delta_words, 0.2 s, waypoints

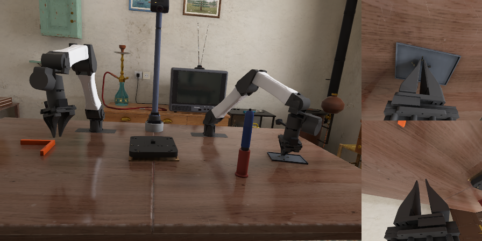R -419 281 852, 21 96 -20, 67 1 75, 18. L 480 368 1053, 2 99 15, 100 0 -10, 6. Camera 386, 2 23 97, 100 -7 0

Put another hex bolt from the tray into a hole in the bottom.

R right 0 L up 11 near 2 ccw 1 close 2
